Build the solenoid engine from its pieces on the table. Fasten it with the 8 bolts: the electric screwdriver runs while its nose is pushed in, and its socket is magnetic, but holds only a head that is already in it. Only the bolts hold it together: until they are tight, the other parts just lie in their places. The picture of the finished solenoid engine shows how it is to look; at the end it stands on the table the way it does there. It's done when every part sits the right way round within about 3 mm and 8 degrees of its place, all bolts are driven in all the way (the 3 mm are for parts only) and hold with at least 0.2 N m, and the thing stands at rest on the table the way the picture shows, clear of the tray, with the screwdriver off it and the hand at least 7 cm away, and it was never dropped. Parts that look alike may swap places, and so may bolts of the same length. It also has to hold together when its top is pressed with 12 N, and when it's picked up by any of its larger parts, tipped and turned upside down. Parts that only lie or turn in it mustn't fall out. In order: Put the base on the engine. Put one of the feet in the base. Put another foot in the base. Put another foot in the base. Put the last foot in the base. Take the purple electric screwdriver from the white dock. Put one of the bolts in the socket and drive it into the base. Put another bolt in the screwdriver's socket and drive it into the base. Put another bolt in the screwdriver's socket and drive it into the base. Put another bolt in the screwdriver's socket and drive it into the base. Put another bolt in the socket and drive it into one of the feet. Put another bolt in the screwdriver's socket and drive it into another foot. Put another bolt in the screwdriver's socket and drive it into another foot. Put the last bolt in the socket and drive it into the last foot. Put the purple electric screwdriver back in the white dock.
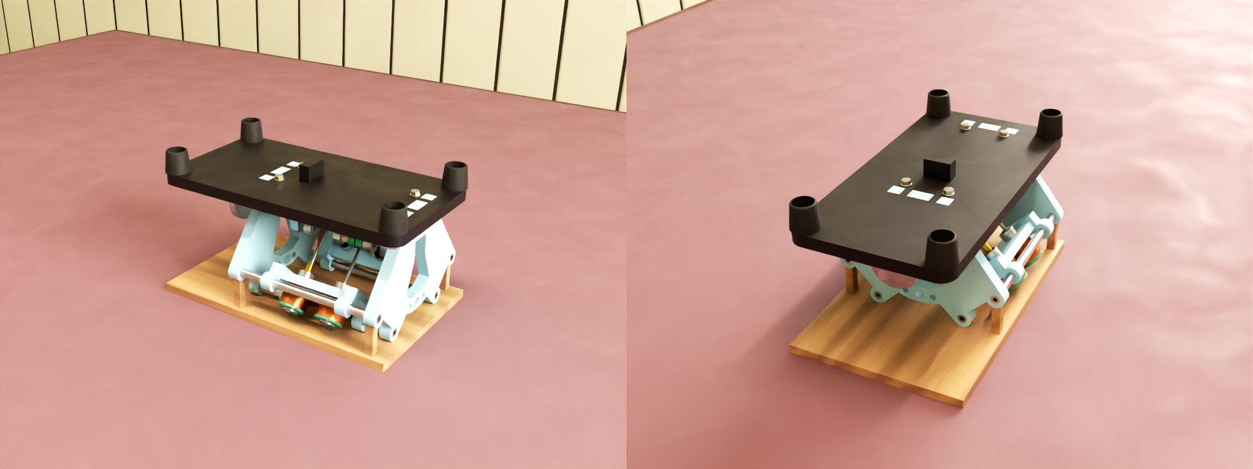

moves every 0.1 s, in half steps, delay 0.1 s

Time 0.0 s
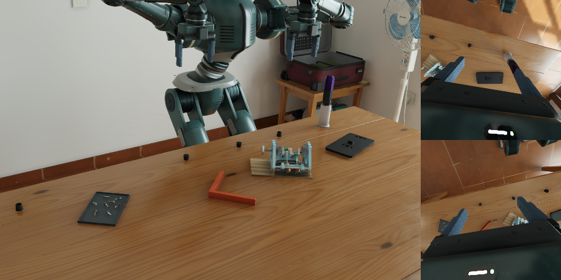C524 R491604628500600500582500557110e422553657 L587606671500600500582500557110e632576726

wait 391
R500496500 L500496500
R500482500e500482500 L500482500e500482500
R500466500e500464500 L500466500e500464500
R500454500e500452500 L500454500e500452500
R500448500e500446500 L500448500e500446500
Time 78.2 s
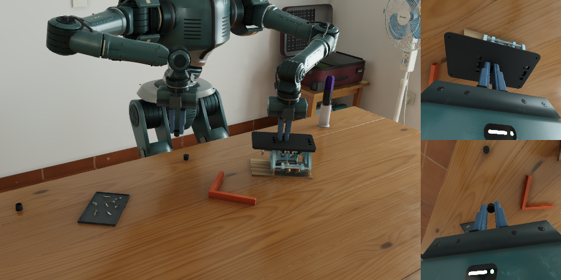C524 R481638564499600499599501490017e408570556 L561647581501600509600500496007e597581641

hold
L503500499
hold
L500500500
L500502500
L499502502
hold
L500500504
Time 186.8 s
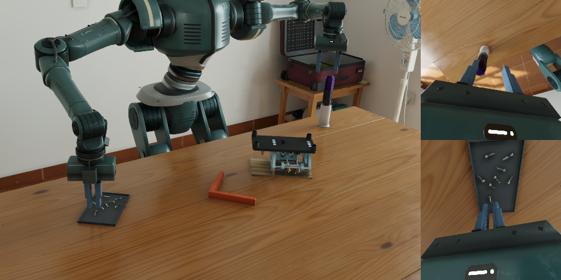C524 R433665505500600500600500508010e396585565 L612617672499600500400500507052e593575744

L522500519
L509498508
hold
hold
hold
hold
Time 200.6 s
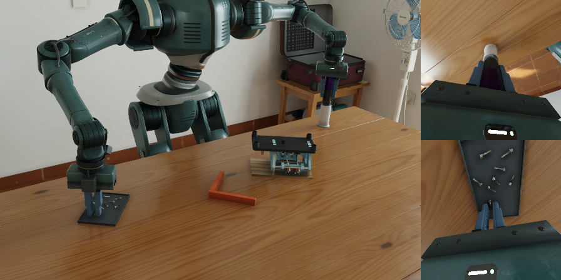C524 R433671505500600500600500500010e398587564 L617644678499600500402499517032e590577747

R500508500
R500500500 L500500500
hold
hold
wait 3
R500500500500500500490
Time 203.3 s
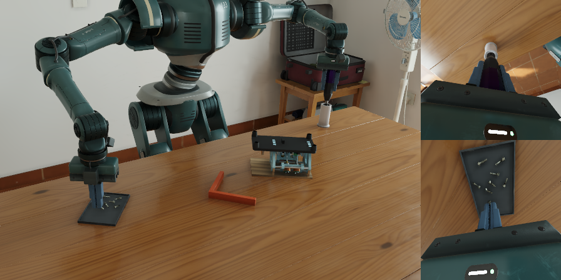C524 R436665507503600503600497497002e396585565 L617635678500600500402500517032e589577748

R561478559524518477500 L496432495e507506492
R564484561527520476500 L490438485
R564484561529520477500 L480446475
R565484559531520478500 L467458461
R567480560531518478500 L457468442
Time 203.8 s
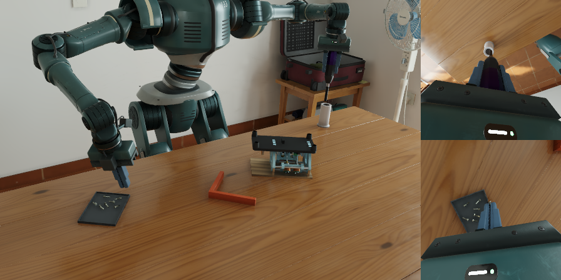C524 R454658525528593525594479474002e394584567 L613617674500600500402500517032e593576744

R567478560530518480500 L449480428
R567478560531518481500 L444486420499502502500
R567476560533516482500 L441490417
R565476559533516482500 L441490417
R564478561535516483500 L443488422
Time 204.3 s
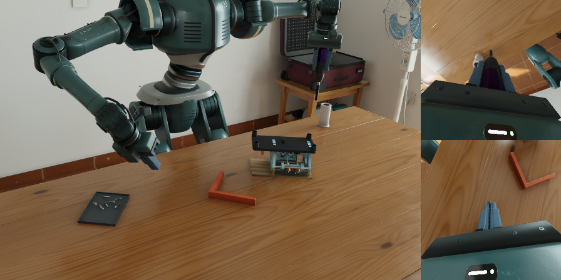C524 R471652540547577542585474454002e394586567 L600612655499600501402499518032e605570729

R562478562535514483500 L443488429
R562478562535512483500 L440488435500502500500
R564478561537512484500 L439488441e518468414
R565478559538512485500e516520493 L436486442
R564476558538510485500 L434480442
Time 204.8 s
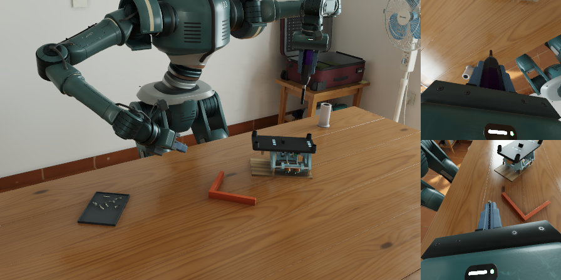C524 R491646559566548558572482433002e397592566 L582610635500600501402500519032e614560699

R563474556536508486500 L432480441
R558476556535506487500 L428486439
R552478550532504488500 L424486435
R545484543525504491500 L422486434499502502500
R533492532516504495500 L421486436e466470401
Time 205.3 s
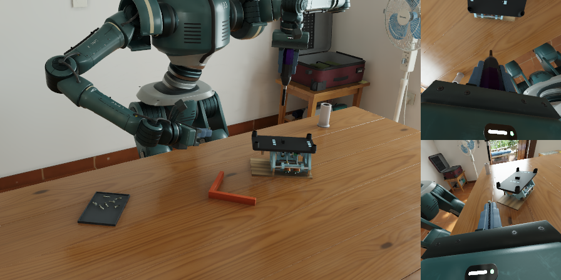C524 R507639574574519565567497425002e403601565 L561605617500600501402499519032e610553670

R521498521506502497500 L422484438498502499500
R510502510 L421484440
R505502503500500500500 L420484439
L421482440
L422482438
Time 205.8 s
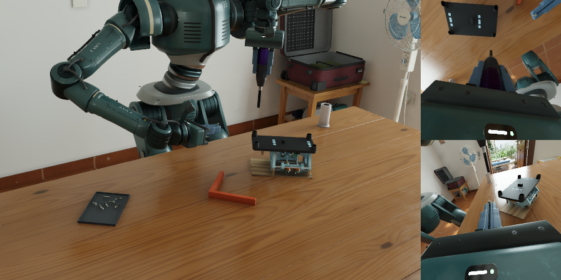C524 R512639578575514565566500424002e405603566 L539602600500600501402500520032e596546644

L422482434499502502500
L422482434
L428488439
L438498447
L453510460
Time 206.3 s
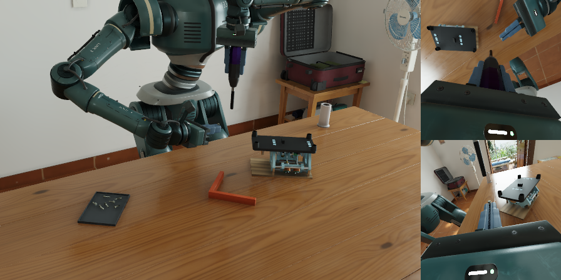C524 R511639577575514565566500424002e405603565 L520598584499600501402499521032e579545630

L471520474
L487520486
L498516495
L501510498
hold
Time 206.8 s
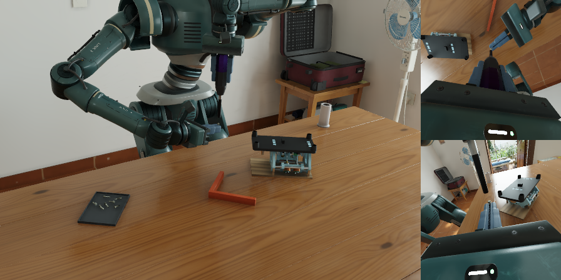C524 R511639577575514565566500424002e405603566 L512603578499600501402499521032e571548624

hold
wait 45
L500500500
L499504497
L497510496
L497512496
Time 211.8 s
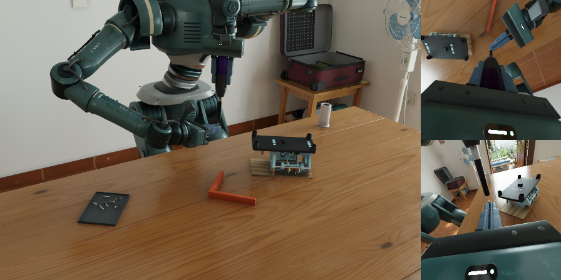C524 R511639578575515565566500424002e405603566 L512604577499600501402499521032e571548623

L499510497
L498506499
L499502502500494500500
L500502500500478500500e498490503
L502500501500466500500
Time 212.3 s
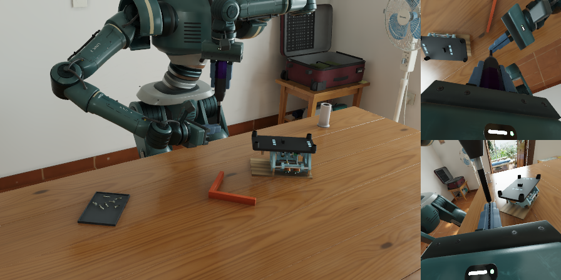C524 R511639577575514565566500424002e405603566 L511607577499600501402499519032e571549623

L501500503500462500500
R500498500 L499500502498462499500
L500500500498462499500
L498500499500462500500
L501500498500462500500
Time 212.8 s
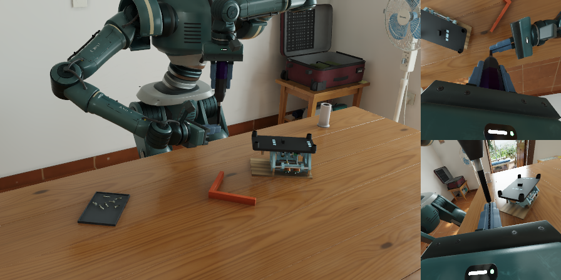C524 R511639577575515565566500424002e405603565 L511607577499600500401499484032e571547624

L500500500500462500500
L502500501500460500500
R499498502501500498500 L500500500501462498500
L500500500501462498500
L500500500498462499500
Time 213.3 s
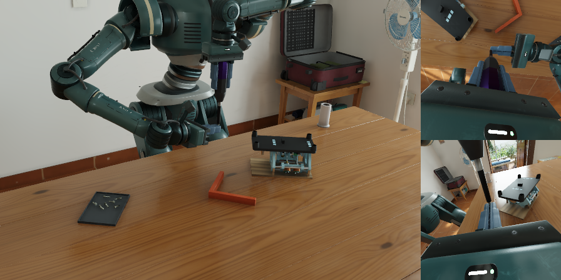C524 R511639578575514565565500424001e405603566 L511607577499600501416500446032e569544624

L502500501498462499500
R500498500 L502500501498462499500
L500500500501462498500
L499500502501462498500
L499500502499462497500
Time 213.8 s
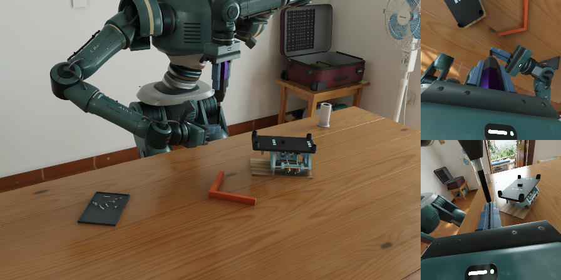C524 R511639578575514565565500424002e405603566 L511607578499600500439499421032e569542625

L502498501500462500500
L502498501500462500500
L502498501501462498500
L499500502501462498500
L499500502501470498500
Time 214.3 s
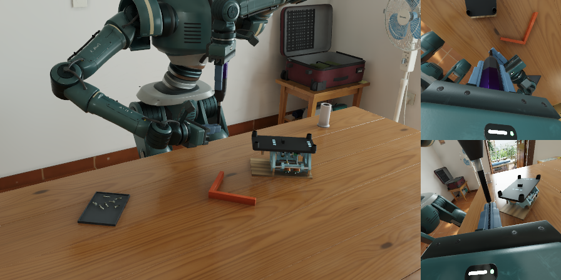C524 R512639578575514565566500424002e405603566 L511607578499600499472499404032e568540626

L501500503501486498500
L502498501
hold
hold
hold
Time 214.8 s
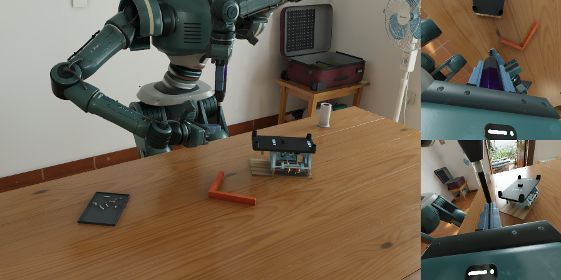C524 R512639578575514565565500424002e405603566 L511607578499600499485499401032e568539626

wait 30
R498500499500500500514
R498500499500500500508
hold
hold
hold
hold
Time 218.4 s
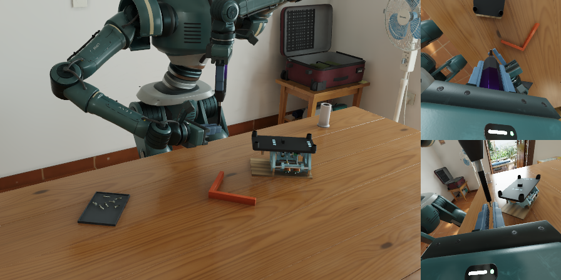C524 R511639577575514565565500424010e405603566 L511607578500600500485500401032e567539626

R500500500
R498500499
R492500493503500504500
R484502484506502510500
R475504475512504520500 L504498500500502500500
R467506468520508534500 L515498502500508500500
R463508463528512548500 L533500502500518500500
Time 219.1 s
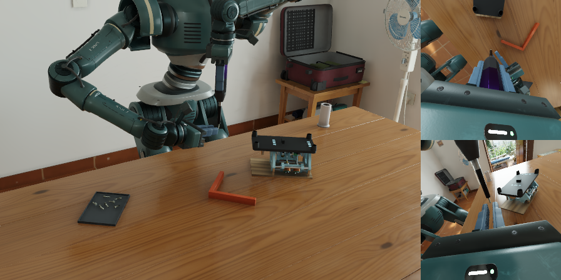C524 R508639574575517564564509424010e403600565 L512607578500600500484500401032e568539626

R465512464535516556500 L555504503500528500500
R468514464535520561500 L573508504500538500500
R466514463535522561500 L588508503500544500500
R464514462535526561500 L592506503500548500500
R466516463535530561500 L594502504500550500500
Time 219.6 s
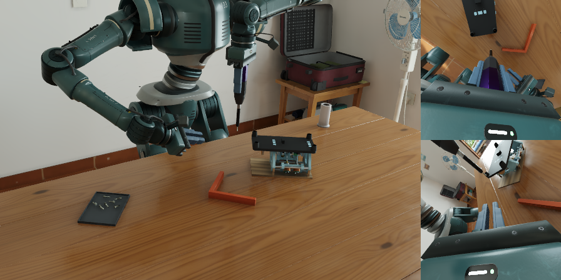C524 R497643563570538560527564428010e399590564 L531609579499600500452499412032e584544634

R464516462533534560500 L591504505500548500500
R464516462533536560500 L584510501501546498500
R465514460532538557500e498476495 L571518501501538498500
R464514462529540555500 L554524498500526500500
R466514463527544554500 L535524499500516500500
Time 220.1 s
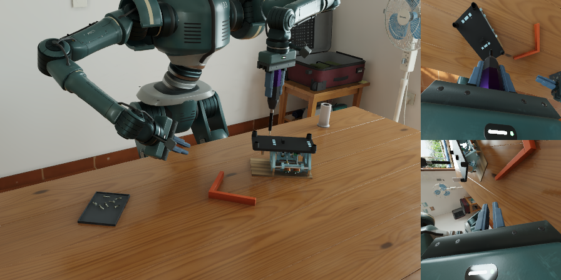C524 R487647552562558553463581454010e398584564 L554613579499600500421500439032e595550642

R464518462527546554500 L514516499500508500500
R462518461525548553500 L503508499
R463514463523550549500
R461512462521554548500
R462512461519556547500 L500498500
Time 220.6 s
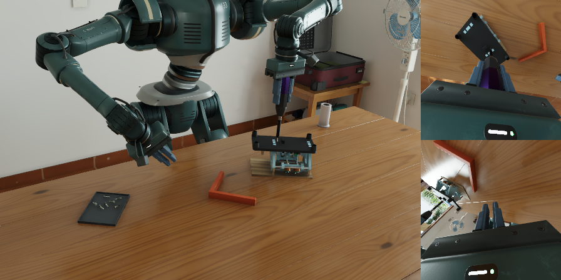C524 R477652541550575543417555501010e397581564 L557617579499600500418500443032e596552642

R462514461518558546500
R463512459516560545500
R462512458513560542500
R461514460512562541500
R461516460508564539500
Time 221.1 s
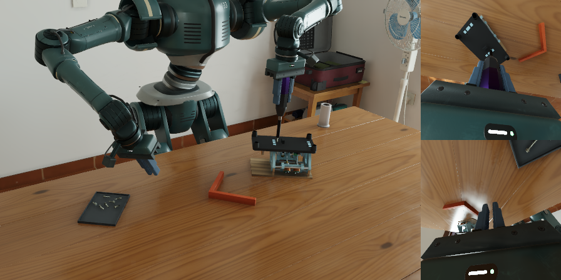C524 R466655530536588531418514556010e397579563 L557617579499600500418500443032e596552642

R463514463507566536500
R464512462504568534500e505488496
R464512462502568533500
R464512462500570530500
R462514461498570529500
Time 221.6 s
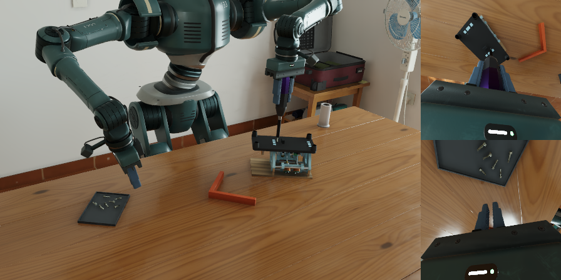C524 R457658520522596518462491592010e398577562 L557617579499600500418500443032e596551642

R462512461494570527500
R462510461492570523500
R465512464491564520500
R472516473493552517500
R480516482494536510500
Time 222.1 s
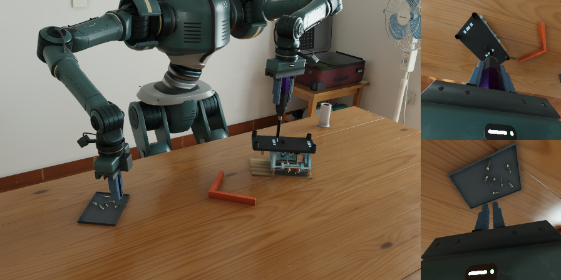C524 R446662509504600503533496594010e401578561 L557617579499600500418500443032e596551642

R488512489497520505500
R495508493498510503500
hold
hold
hold
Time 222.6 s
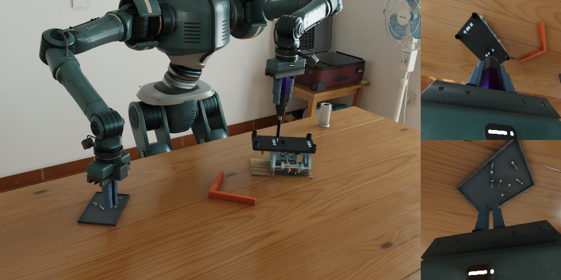C524 R443665506499600501547500588010e402579560 L557617579499600500418500443032e596551642

R500500500
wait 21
L502502501
L503504499
L503506499
L500508500
L500508500
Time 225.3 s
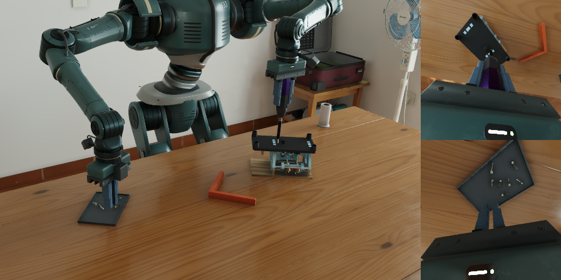C524 R443665506500600500547500588010e402579560 L557618579499600500418500443032e596552642

L500508500
L500498500
hold
hold
hold
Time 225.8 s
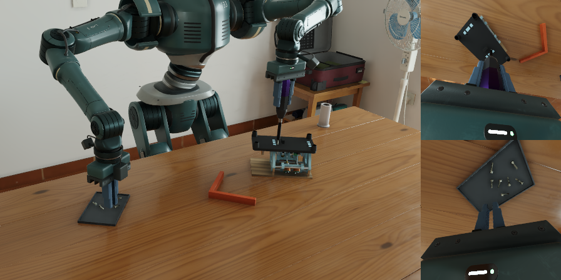C524 R443665506500600500547500588010e402579560 L557619579499600500418500443032e596552642

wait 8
L498500499
hold
L499500497
L499500497
L498498499
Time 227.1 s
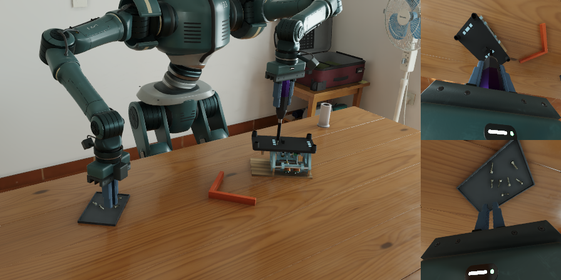C524 R443665506499600500547500588010e402579560 L557619578499600501418500443032e596553641

L496496503
L499496502
hold
L503498499
hold
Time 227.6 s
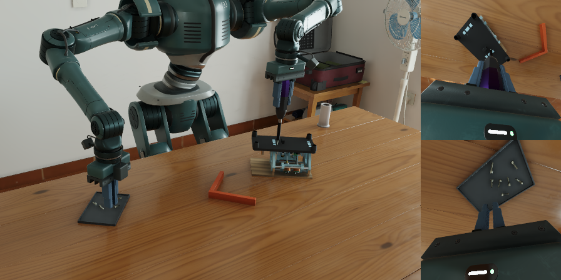C524 R443665506500600500547500588010e402579560 L557619578499600500418500443032e596553642

L500502500
L500506500
L499508497
L499508497
L498506499
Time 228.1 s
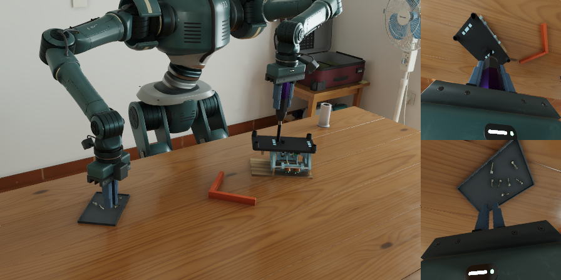C524 R443665506500600500547500588010e402579560 L557621578499600501418500443032e596553641

L498504499
L500498500
hold
hold
hold
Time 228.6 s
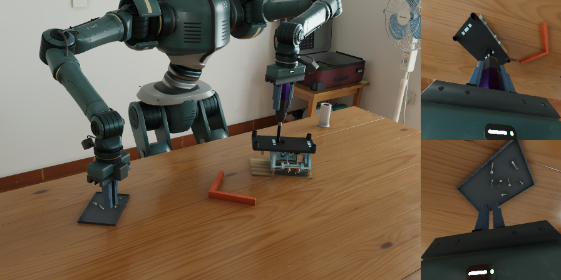C524 R443665506500600500547500588010e402579560 L557621578499600501418500443032e596554641

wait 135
R500500500500498500500
R499496502500494500500
R500494504500488500500 L499498497498500499500
R501494510500476500500
R501494514500462500500
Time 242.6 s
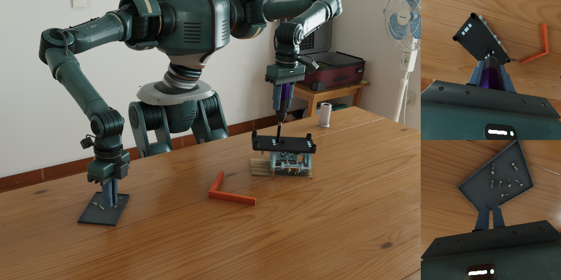C524 R443664507500600500540500592010e401578561 L557621578500600501418500443032e595554641

R501494519500448500500
R498494524500438500500
R497498526500434500500
R497500526500434500500
R500498525500434500500
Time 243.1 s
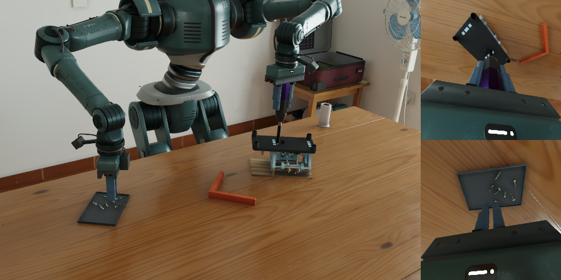C524 R443663513500600500486500599010e396577564 L557621578500600501418500443032e595554641

R500496525500434500500
R500498525502434501500
R498500524502434501500
R498502524500436500500
R499506522500442500500
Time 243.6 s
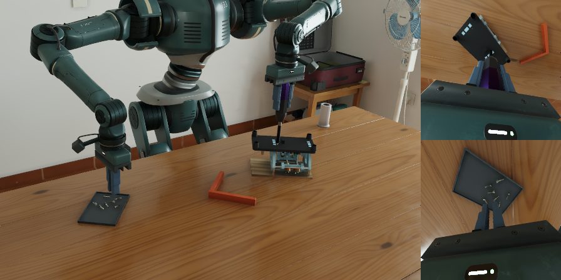C524 R443662520499600500430499571010e392577567 L557621578500600501418500443032e595554641

R499508518500454500500
R500508512501466498500
R499508506500480500500
R499506502500492500500
R499504502
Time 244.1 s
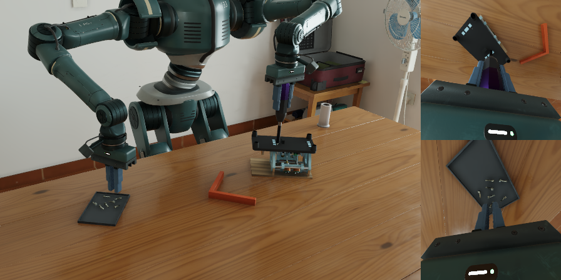C524 R443664524499600500410500544010e391577568 L557621578500600501418500443032e595554641

hold
R500500500
hold
hold
hold
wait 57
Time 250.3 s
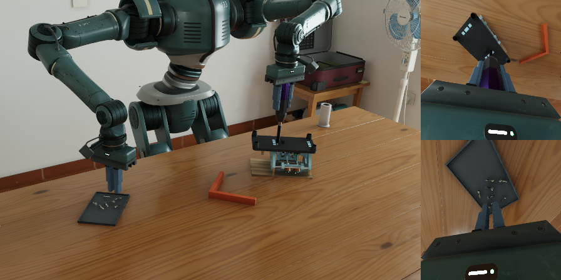C524 R443665524500600500410500543010e391577568 L557621578500600501418500443032e595554641

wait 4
R500498500500504500500
R497496501500510500500
R496494503500522500500
R495494504500536500500
R492496507500550500500
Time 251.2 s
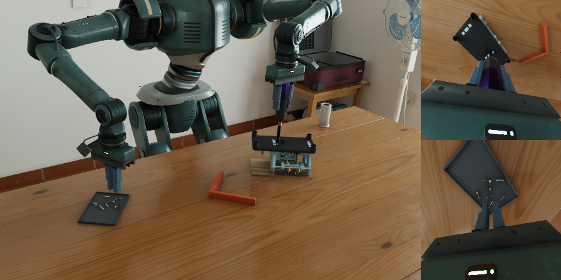C524 R442664524500600500416500555010e391577568 L557621578500600501418500443032e595554641

R492498507500560500500
R492498507500564500500
R492498507500566500500
R491500509500564500500
R491502509500560500500
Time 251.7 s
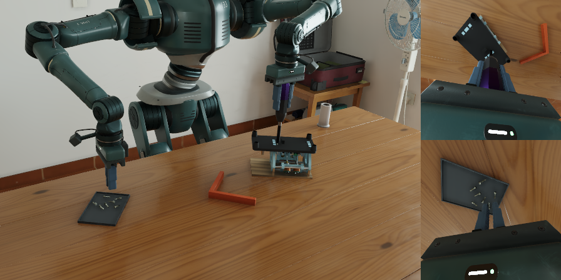C524 R440663526499600500466500594010e388576571 L557621578500600501418500443032e595554641

R493504505500548500500e497492501
R495508502500536500500
R497510501500522500500
R498510503500510500500
hold
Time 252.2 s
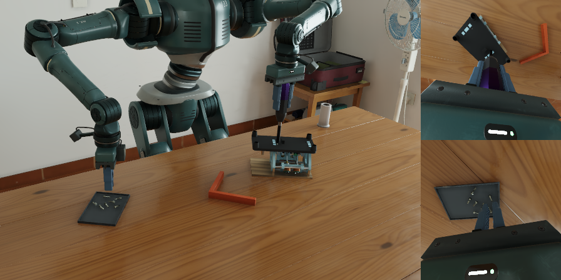C524 R438665527499600500495500600010e388575571 L557621578500600501418500443032e595553641

hold
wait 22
R500502500500500500503
R500510500500502500503
R500518500500502500496
R500524500501502498500
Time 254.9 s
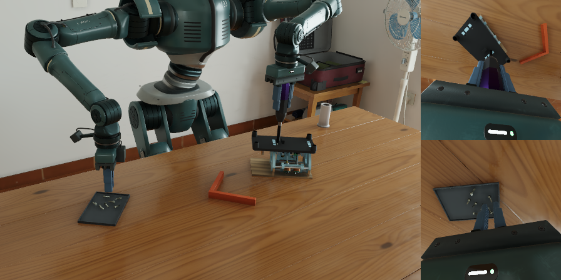C524 R438666527499600500496500600013e388576570 L557621578500600501418500443032e595553641

R500524500
R499518502
R499514502
R500510500
R500506500
